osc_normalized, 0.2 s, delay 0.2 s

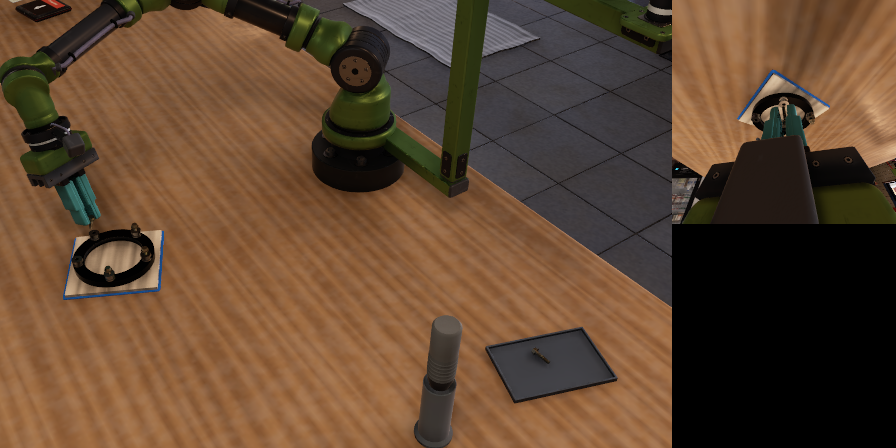R 483 -58 65, -10 29 -95, -94 -35 0, 11. Camera 685 932 802, -44 -64 -63, -83 56 0

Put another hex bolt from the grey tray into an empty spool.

[-0.013, 0.002, -0.021, 0.000, 0.000, 0.000, 0.99]
